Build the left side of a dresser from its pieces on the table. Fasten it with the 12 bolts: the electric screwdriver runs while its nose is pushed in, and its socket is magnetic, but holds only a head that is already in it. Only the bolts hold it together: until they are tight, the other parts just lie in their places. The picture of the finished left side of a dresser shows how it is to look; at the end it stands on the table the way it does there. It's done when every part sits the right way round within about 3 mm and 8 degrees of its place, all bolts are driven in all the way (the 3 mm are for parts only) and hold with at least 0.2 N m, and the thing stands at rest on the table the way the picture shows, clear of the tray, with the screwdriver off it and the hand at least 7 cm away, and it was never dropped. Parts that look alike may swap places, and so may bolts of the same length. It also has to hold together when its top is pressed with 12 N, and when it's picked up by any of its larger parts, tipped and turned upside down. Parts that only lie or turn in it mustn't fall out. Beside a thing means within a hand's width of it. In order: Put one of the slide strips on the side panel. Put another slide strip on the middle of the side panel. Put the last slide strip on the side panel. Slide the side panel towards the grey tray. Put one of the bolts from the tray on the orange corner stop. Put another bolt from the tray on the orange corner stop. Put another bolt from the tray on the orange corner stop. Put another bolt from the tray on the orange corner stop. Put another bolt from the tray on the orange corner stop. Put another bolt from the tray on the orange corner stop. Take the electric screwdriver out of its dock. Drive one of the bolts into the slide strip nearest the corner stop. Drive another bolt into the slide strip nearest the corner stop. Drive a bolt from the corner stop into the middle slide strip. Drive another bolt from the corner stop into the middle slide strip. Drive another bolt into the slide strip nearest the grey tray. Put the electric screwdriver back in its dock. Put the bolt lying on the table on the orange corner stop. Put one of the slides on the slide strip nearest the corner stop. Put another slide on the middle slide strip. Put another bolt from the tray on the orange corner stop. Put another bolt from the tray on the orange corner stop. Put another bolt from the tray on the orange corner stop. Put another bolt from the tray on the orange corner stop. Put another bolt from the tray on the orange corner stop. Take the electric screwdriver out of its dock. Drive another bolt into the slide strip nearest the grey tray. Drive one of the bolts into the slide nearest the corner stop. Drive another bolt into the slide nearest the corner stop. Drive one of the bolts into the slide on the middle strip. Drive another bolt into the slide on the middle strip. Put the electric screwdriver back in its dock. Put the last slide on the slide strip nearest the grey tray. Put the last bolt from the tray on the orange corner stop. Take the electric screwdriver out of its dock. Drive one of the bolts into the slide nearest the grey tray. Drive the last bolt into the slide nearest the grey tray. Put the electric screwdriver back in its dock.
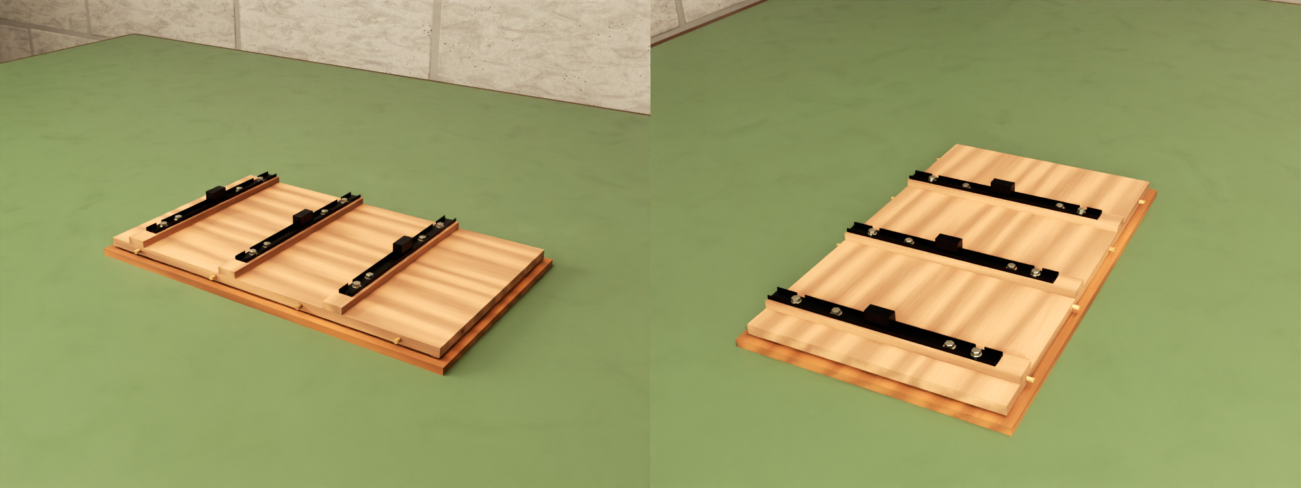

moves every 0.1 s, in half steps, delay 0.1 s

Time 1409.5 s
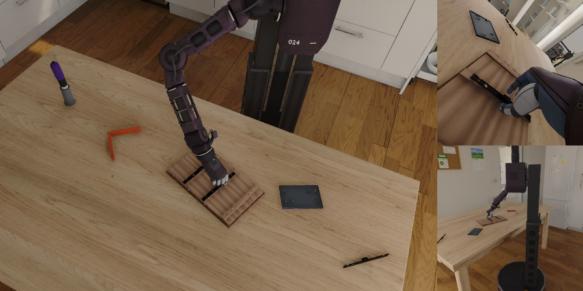C552 R519794437504600496570494429013t513521605i513558605m505536562r492534555l482533550e478704494

R498508504
R500504504
R500500502
hold
hold
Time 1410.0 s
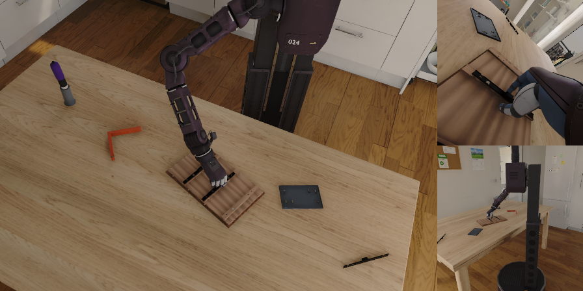C552 R518796438504600496570494429013t513521605i513558605m505536562r492534555l482533550e479706496

hold
hold
hold
hold
hold
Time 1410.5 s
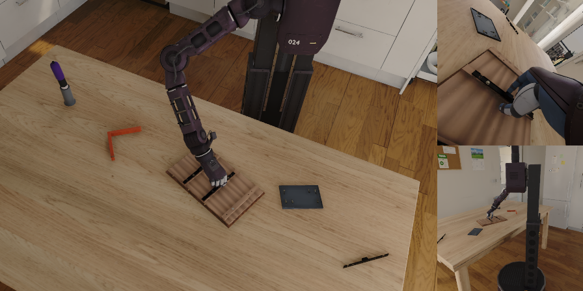C552 R518796438504600496570494429013t513521605i513558605m505536562r492534555l482533550e479706496

hold
hold
hold
hold
hold
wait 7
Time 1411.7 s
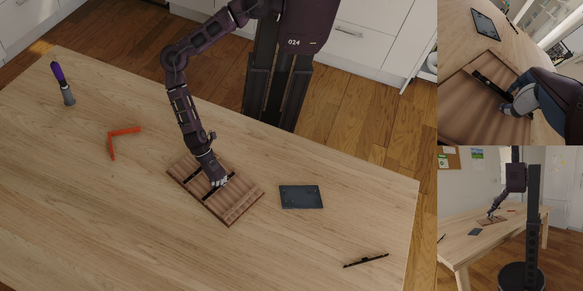C552 R518796438504600496570494429013t513521605i513558605m505536562r492534555l482533550e479706496

hold
hold
hold
hold
hold
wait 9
